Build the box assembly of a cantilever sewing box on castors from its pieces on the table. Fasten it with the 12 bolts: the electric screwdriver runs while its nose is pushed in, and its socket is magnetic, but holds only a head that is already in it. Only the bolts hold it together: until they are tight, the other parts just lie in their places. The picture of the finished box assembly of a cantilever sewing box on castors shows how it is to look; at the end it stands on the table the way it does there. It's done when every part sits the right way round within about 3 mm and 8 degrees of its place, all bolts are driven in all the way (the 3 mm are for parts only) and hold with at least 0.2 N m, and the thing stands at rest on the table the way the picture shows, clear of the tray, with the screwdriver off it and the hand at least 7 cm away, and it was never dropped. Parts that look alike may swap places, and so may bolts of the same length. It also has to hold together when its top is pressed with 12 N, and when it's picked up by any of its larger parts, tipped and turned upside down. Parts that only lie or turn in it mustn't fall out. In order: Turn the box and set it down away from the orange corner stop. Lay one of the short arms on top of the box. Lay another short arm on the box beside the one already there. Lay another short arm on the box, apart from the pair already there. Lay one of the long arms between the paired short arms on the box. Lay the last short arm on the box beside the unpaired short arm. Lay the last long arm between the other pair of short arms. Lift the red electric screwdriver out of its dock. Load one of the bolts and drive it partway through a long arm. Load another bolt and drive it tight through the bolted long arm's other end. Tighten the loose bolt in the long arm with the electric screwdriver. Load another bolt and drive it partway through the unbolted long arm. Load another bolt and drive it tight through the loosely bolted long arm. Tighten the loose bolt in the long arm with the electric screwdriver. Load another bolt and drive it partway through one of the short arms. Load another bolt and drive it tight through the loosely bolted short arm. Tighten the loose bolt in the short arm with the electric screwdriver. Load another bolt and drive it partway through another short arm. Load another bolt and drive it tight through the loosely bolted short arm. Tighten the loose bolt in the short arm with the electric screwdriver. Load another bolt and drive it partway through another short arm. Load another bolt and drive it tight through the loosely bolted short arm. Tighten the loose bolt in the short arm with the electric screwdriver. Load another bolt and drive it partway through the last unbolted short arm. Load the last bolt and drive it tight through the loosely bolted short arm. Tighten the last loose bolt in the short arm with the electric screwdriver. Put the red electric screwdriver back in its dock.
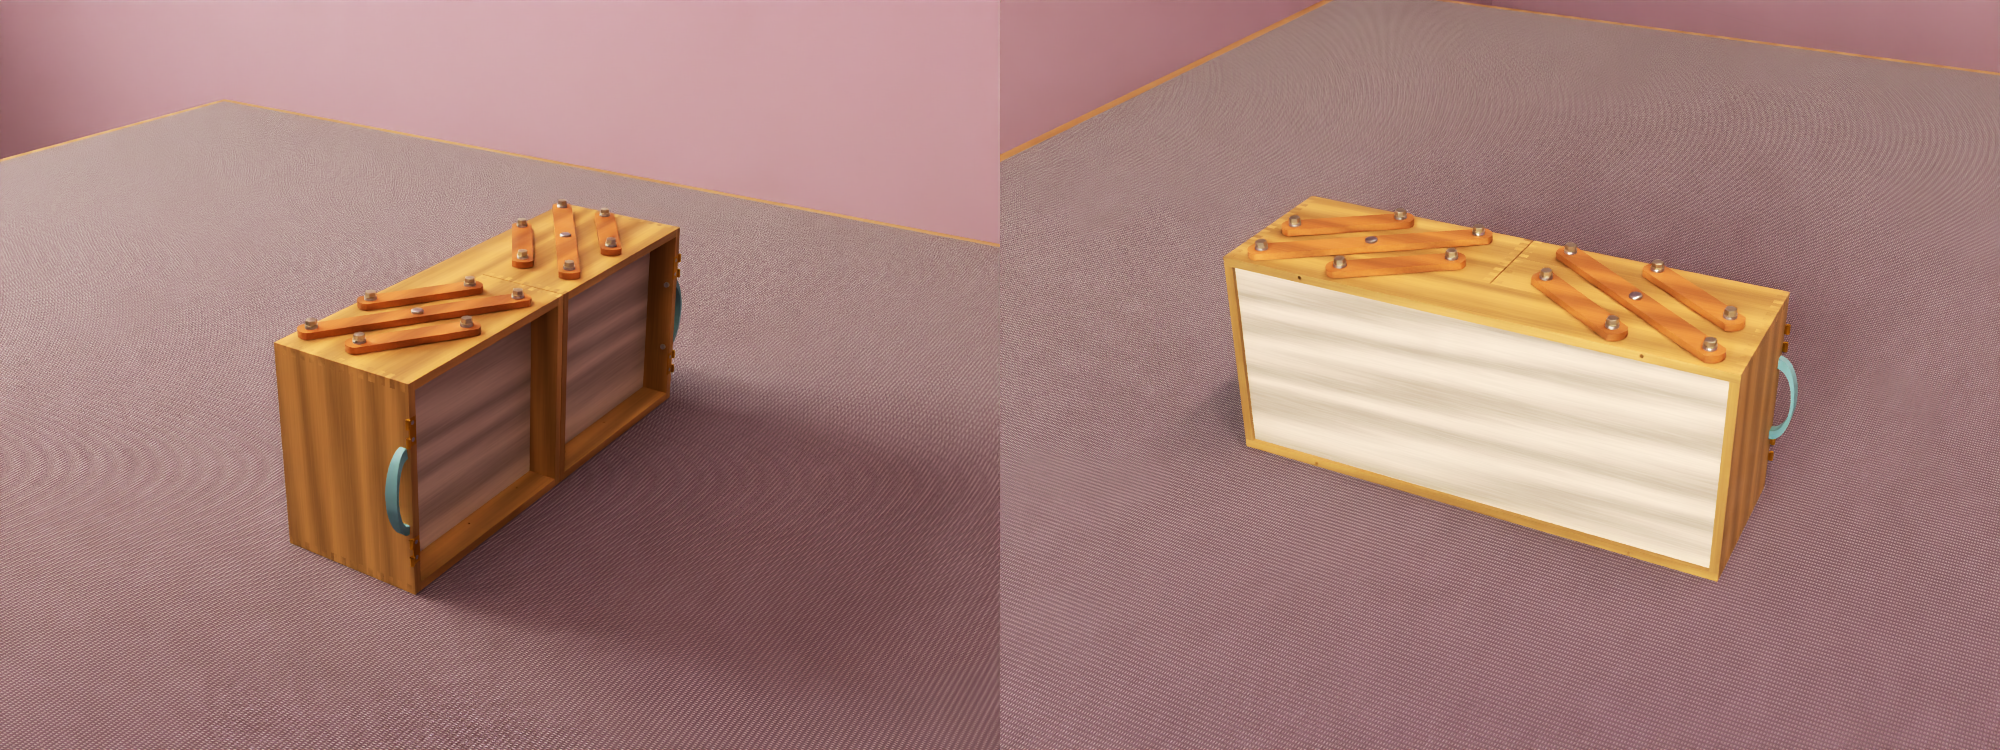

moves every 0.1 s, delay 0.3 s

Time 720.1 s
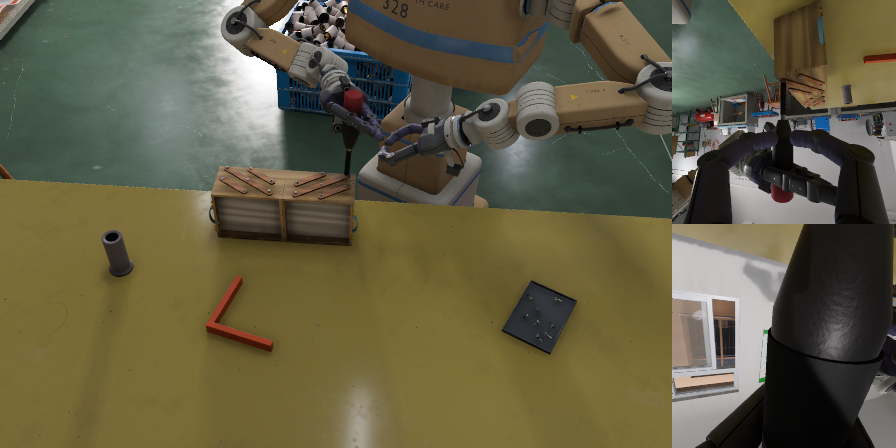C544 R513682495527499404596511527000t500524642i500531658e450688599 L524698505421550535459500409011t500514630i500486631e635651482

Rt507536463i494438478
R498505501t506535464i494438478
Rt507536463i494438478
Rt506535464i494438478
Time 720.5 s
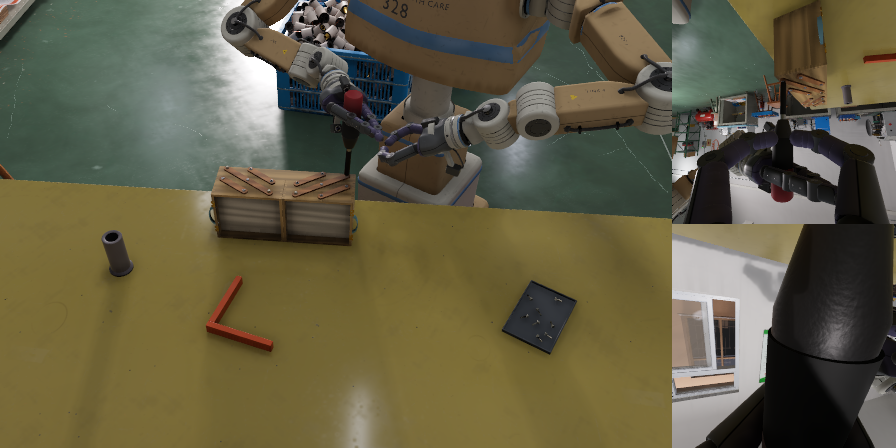C544 R513682495527499404596511527000t500524642i500531658e450688599 L524698505421550535459500409011t500514630i500486631e635651482

Rt507536463i494438478
Rt507535464i494438478
Rt507536463i494438478
R497505502t507535464i494438478
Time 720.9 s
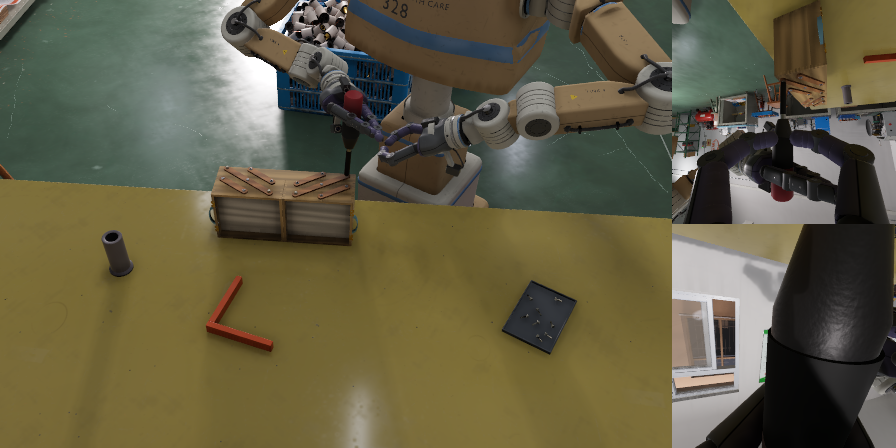C544 R513682495527499404596511527000t500524642i500531658e450688599 L524698505421550535459500409011t500514630i500486631e635651482

R498505502t507536463i494438478
Rt507535464i494438478
Rt507536463i494438478
Rt507535464i494438478
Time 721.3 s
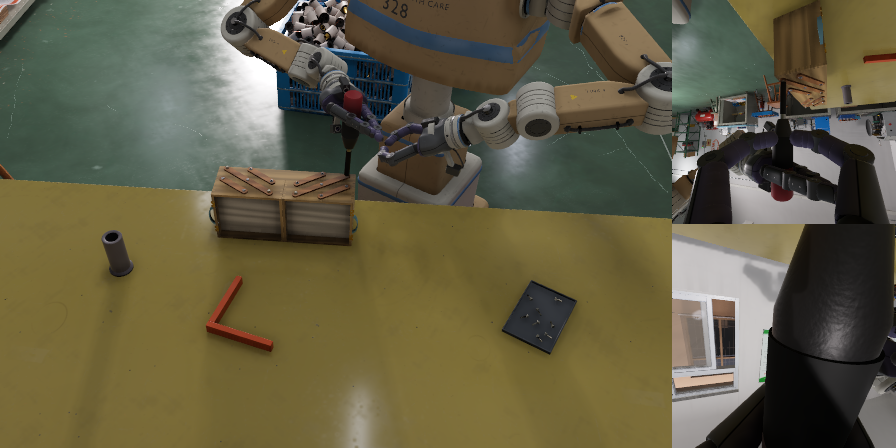C544 R512682496527499404596511527000t500524643i500531658e450688600 L524698505421550535459500409011t500514630i500486631e635651482

Rt507536463i494438478
Rt507535464i494438478
R497503501498499501500t507536463i494438478
R497501501499499499500t507535464i494438478
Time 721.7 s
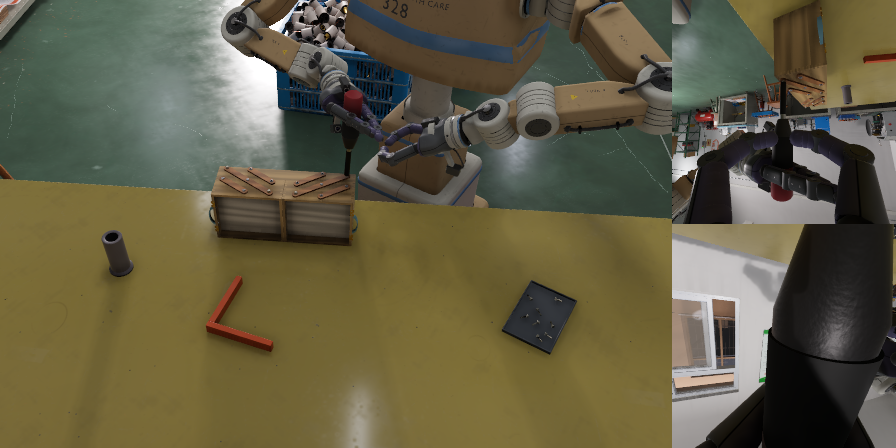C544 R513682496527499404596511527000t500524643i500531658e450688600 L524698505421550535459500409011t500514630i500486631e635651482

R496498501500500496500t507536463i494438478
R496496501501500494500t507535464i494438478
R496496501500499494500t507536463i494438478
R497497501500499494500t507535464i494438478
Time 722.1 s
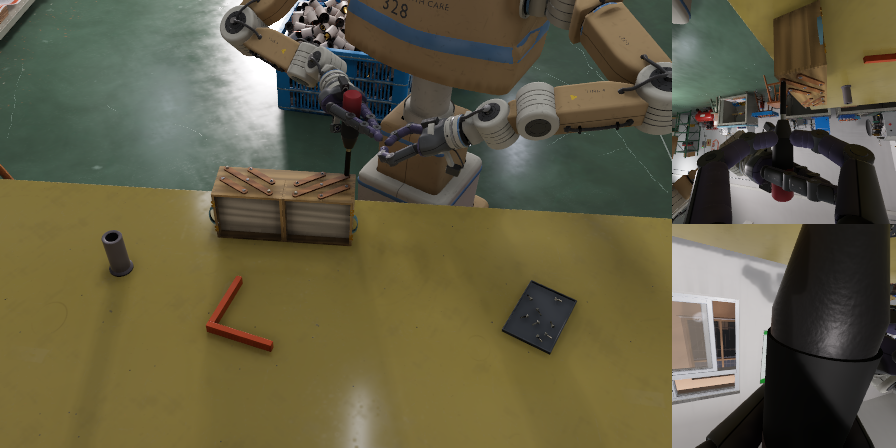C544 R512682495527500404596509527000t500524643i500531658e449687600 L524698505421550535459500409011t500514630i500486631e635651482

R498497501500500496500t507536463i494438478
Rt507535464i494438478
R501498502t507536463i494438478
Rt507535464i494438478
